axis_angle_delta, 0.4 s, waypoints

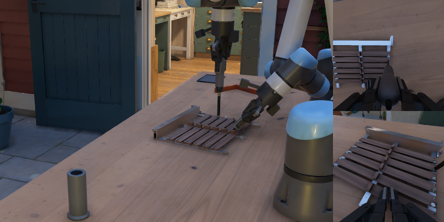R 307 1 39, 63 18 -76, 26 -97 -1, 6. L 411 -104 196, 1 -1 -100, -14 -99 1, 34. Camera 13 1418 513, 35 -89 -29, -93 -37 1

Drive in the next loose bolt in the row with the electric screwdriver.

right position: 0.0 0.0 -0.3; rotation: -0.33 0.94 0.11 0.2; gripper: 0.8
left position: -0.3 -0.6 -0.2; rotation: 0.83 0.56 -0.03 1.2; gripper: 2.4
